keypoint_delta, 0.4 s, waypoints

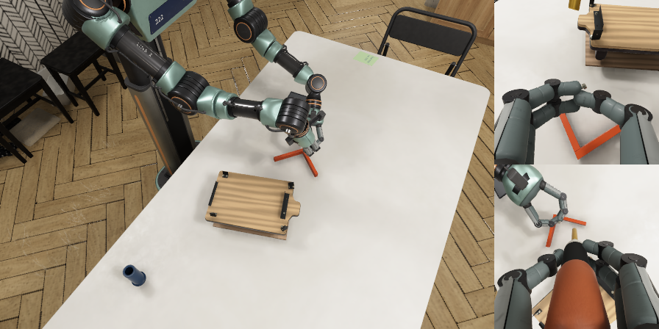R 138 810 611, 25 92 32, 58 12 -80, 18, tips 0 -22 145, 12 15 146, -12 12 146. L 170 971 712, -16 57 -81, -98 0 19, 0, tips 0 5 129, 12 -3 130, -12 -3 130. Base. Camera 1088, -4 83 56, 100 5 0

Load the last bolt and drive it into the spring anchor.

R500499500508502489491498513t500531485i500474486m500475487 L492484464517455470511476484t500496498i500503499m500501499 B500500500
